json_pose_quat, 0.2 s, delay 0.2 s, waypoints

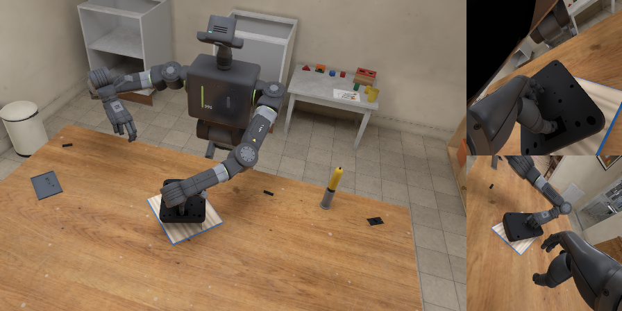R 381 -271 293, 0 0 -100, 50 86 0, 58, tips 15 10 124, 24 83 126, 7 84 125, -10 40 66, -21 39 60. L 462 -13 84, -12 -1 -99, 94 32 -12, 48, tips 15 -3 124, 15 -89 125, 7 -44 70, -10 -41 62, -22 -40 56. Base. Camera 1322 364 1126, -75 -17 -65, -28 96 7
{"right": {"position": [0.381, -0.271, 0.293], "rotation": [0.001, -0.261, -0.965, 0.000], "gripper": 0.058, "thumb": [0.015, 0.010, 0.124], "index": [0.024, 0.083, 0.126], "middle": [0.007, 0.084, 0.125], "ring": [-0.010, 0.040, 0.066], "little": [-0.021, 0.039, 0.060]}, "left": {"position": [0.462, -0.013, 0.084], "rotation": [0.045, -0.581, -0.812, 0.041], "gripper": 0.048, "thumb": [0.015, -0.003, 0.124], "index": [0.015, -0.089, 0.125], "middle": [0.007, -0.044, 0.070], "ring": [-0.010, -0.041, 0.062], "little": [-0.022, -0.040, 0.056]}, "base": [0.000, 0.000, 0.000]}

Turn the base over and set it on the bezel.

{"right": {"position": [0.381, -0.270, 0.292], "index": [0.024, 0.084, 0.126]}, "left": {"position": [0.460, -0.011, 0.082], "rotation": [0.077, -0.578, -0.809, 0.079], "gripper": 0.052, "thumb": [0.015, -0.001, 0.124], "index": [0.015, -0.092, 0.125], "middle": [0.007, -0.044, 0.069], "ring": [-0.010, -0.041, 0.063], "little": [-0.021, -0.040, 0.056]}, "base": [0.000, -0.001, 0.000]}
